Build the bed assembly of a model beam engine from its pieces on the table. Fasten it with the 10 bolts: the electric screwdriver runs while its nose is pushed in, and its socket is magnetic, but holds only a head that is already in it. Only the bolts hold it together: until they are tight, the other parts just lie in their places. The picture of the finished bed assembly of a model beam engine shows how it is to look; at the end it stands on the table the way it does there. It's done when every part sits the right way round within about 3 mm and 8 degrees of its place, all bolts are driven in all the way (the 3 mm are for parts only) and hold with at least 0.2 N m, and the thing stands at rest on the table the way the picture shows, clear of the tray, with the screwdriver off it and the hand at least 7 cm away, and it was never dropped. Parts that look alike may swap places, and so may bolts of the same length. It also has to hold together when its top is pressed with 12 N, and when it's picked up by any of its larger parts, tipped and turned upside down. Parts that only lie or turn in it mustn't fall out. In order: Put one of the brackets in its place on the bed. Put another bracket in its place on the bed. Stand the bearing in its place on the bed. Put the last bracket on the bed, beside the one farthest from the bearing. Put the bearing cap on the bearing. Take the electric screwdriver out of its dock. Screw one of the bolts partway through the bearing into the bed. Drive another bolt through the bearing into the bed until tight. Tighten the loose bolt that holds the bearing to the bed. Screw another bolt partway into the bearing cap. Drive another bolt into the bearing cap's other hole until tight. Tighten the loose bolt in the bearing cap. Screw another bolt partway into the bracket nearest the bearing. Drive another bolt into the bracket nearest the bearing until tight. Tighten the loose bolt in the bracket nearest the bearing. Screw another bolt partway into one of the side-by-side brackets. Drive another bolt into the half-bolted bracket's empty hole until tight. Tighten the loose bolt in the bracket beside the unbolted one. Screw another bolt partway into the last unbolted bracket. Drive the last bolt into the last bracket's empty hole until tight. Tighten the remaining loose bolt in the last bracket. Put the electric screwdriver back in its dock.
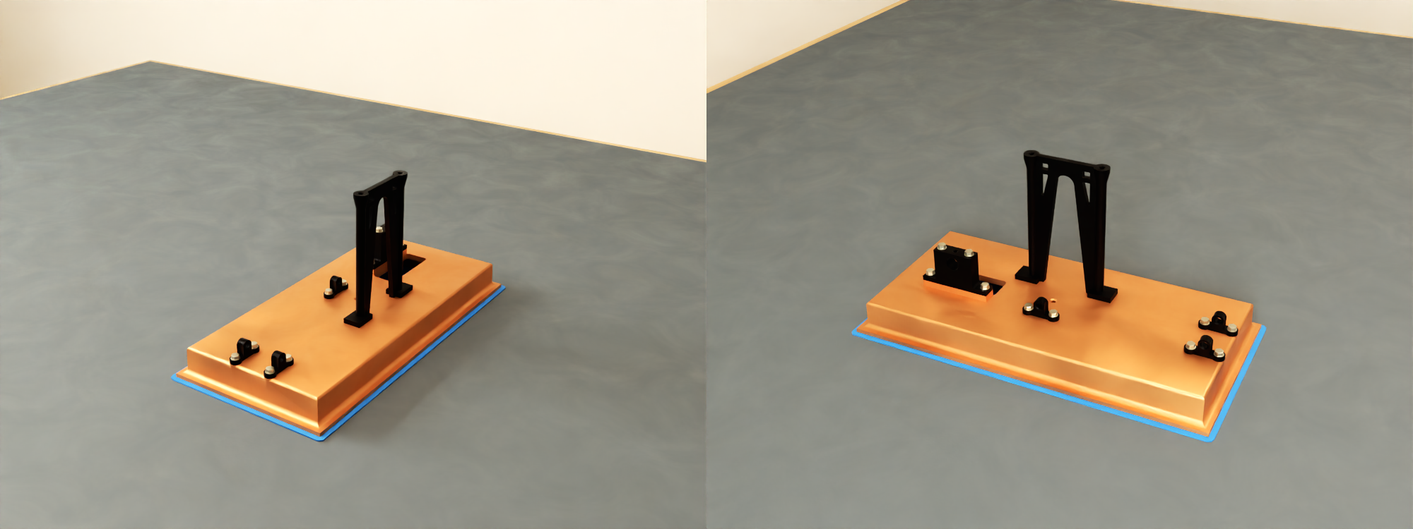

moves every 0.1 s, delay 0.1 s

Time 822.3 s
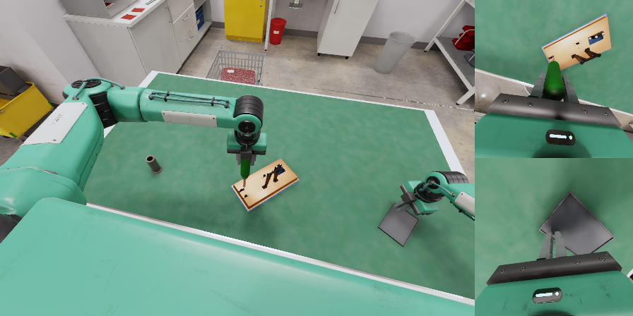C555 R659685324500600500504500400006e655585242 L506633343500600503600500495033e413574346

R502500499
R503500500
R503500500
R502500500
R502500500
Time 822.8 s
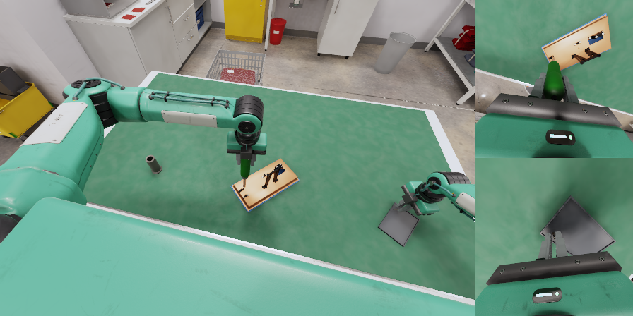C555 R661686325500600500504500400009e654586242 L506633343500600503600500495033e413574346

R501500500
R500501500
R499502499
R499502499
R499501500
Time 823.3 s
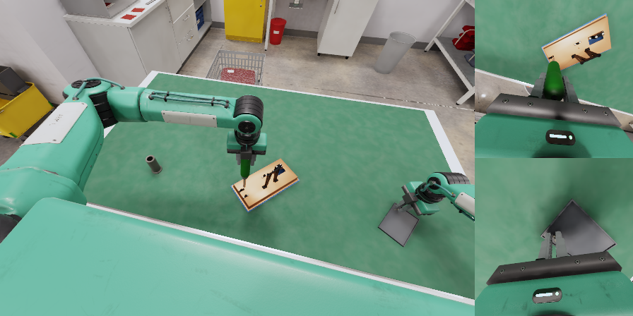C555 R662687325500600500504500400009e654587243 L506633343500600503600500495033e413574346

R498501500
R498501499
hold
R499499499
R499499500
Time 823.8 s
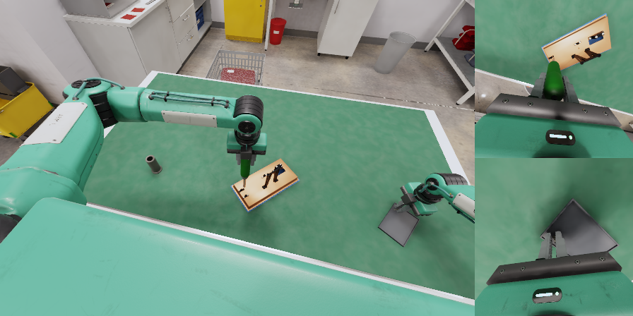C555 R662689325500600500504500400009e654587243 L506633343500600503600500495033e413574346

R499500500
R499500499
hold
R500499498
R500500499
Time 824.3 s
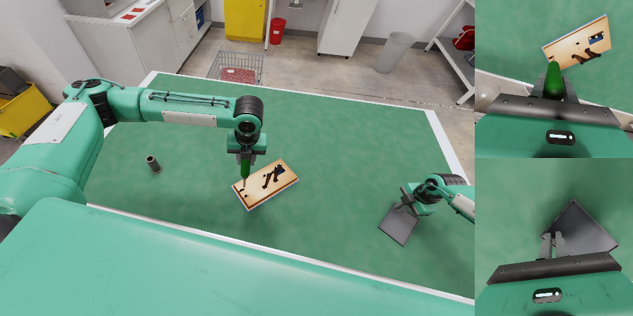C555 R662689325500600500504500400009e654587244 L506633343500600503600500495033e413574346

hold
R499498499
hold
hold
hold
hold
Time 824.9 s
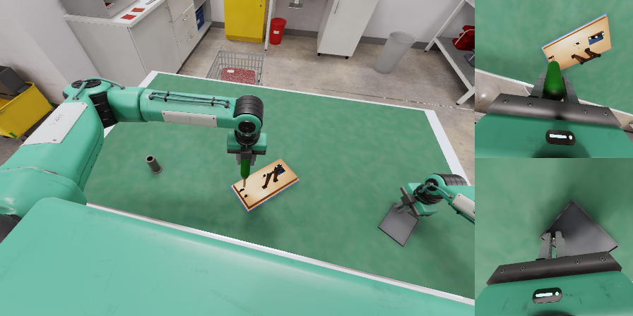C555 R662689325500600500504500400009e654587243 L506633343500600503600500495033e413574346

hold
R499499500500500500491
hold
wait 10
R499498498
R499497497
